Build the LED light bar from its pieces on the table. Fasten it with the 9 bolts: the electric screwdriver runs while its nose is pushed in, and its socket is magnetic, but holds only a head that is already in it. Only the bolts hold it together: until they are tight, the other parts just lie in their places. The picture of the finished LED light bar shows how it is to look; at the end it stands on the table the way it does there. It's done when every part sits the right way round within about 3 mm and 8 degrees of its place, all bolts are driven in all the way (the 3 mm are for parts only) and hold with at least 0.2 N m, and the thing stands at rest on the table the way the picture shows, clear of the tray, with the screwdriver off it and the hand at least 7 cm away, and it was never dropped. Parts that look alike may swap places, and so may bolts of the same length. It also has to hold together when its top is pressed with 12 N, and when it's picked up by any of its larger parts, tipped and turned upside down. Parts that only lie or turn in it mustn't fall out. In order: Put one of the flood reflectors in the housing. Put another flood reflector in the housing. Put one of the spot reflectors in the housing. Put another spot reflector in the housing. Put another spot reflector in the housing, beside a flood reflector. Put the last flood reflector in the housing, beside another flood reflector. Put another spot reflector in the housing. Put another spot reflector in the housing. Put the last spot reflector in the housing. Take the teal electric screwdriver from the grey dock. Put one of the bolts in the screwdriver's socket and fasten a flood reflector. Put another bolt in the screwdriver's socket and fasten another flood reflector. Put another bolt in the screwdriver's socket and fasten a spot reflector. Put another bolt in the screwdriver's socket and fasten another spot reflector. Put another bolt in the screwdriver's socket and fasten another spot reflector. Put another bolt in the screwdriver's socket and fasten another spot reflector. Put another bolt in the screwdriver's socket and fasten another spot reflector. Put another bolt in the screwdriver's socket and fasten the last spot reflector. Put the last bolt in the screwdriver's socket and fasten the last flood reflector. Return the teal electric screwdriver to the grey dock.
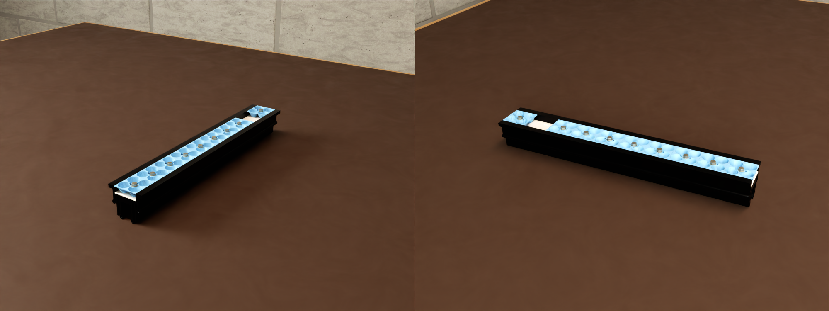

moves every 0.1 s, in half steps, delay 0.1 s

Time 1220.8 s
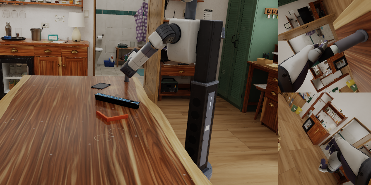C516 R556576885476588542433454558021t517522606i517572607m506543574r490540566l479539560e666535843 L471604837417539541452490413000t564404580i523419605m505416611r487421605l468431591e489593716

L503496490
L508494487
L508494487t501500500
hold
L500498497
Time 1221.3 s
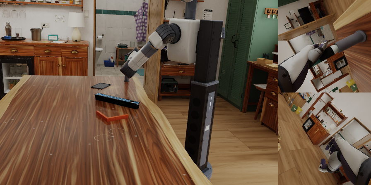C516 R556576885476588542433454558021t517522606i517572607m506543574r490540566l479539560e666535843 L473603834417539541452490413000t564404580i523419605m505416611r487421605l468431591e489593715

hold
L500500500
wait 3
Lt500500499i500497502m500499500
Lt498498498i501481508m500488506r500496503l500499501
Lt495495496i502461507m500463508r499477509l499490506
Lt494494497i503447494m500442497r497455506l496470507
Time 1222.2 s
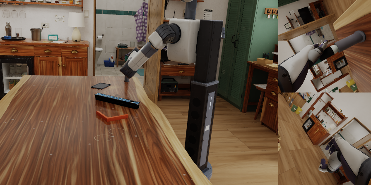C516 R556576885476588542433454558021t517522606i517572607m506543574r490540566l479539560e666535843 L473603834417539541452490413000t563403579i524409611m505410615r487419607l468431592e489594714

Lt496495496i502457485m500446486r496447495l493455498
Lt495496498i501477486r497460486l494460491
Li501491492m500487490l496476488
Lm500496496r499491492l498490492
Li500499498r500495495l499496496
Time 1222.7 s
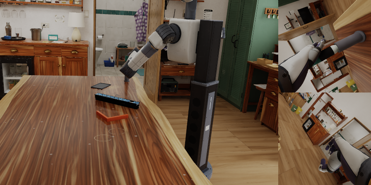C516 R556576885476588542433454558021t517522606i517572607m506543574r490540566l479539560e666535843 L473603834417539541452490413028t557397575i526358599m505349604r483361603l461381589e489594714

Lt501501500i500499498m500499499
Li500499499r500498498l500499499
Lt500500499i500500499l500501500
L506498501i500501501l500501500
L513496501
